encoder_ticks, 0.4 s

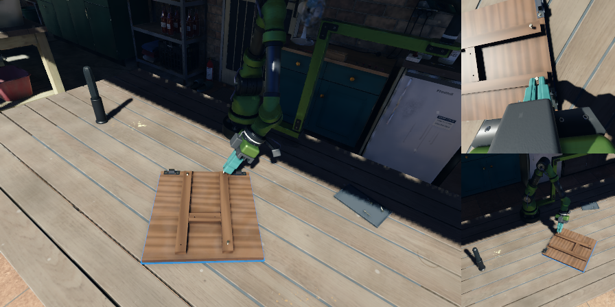R joints -49 15 -6 135 -59 45 122, 281 121 59, 34 -34 -88, -77 -64 -5, 6. Camera 792 431 593, -67 -40 -62, -57 82 8
1489,2224,1978,3589,1377,2554,3440,6

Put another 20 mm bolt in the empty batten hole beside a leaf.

1485,2240,1973,3599,1359,2522,3480,0
